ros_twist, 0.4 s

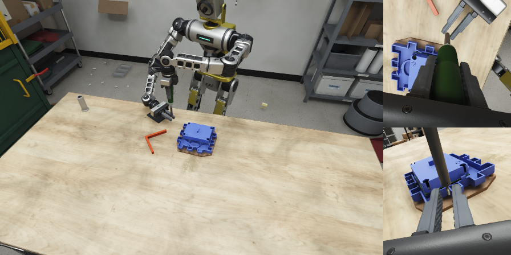R 500 32 84, 9 99 -12, 100 -9 0, 15. L 502 40 259, 0 1 -100, -95 -32 -1, 30. Base. Camera 1228 693 983, -58 -41 -71, -58 82 0

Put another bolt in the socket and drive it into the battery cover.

right_twist: {linear: {x: 0.001, y: -0.019, z: 0.001}, angular: {x: 0.00, y: 0.00, z: 0.00}}
right_gripper: {position: 0.015}
left_twist: {linear: {x: 0.001, y: 0.001, z: 0.023}, angular: {x: 0.00, y: 0.00, z: 0.00}}
left_gripper: {position: 0.000}
cmd_vel: {linear: {x: 0.000, y: 0.000}, angular: {z: 0.000}}
